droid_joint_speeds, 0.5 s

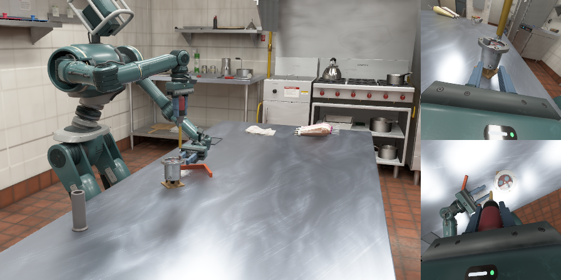R joints 87 33 -77 96 -92 102 -99, 480 -131 273, 2 -1 -100, -33 -95 0, 36. L joints 42 10 -62 53 -47 55 -104, 480 -103 73, -7 -99 -14, -100 7 0, 33. Torso joints 412. Base. Camera 1095 -1598 553, -31 92 -24, 95 32 1

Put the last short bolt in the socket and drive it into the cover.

[0.00, 0.46, 0.03, 0.13, 0.02, -0.01, -0.32, 1.00, 0.12, -0.02, -0.17, 0.15, -0.17, -0.22, 0.29, 0.44, -0.013, 0.000, 0.000, 0.000]
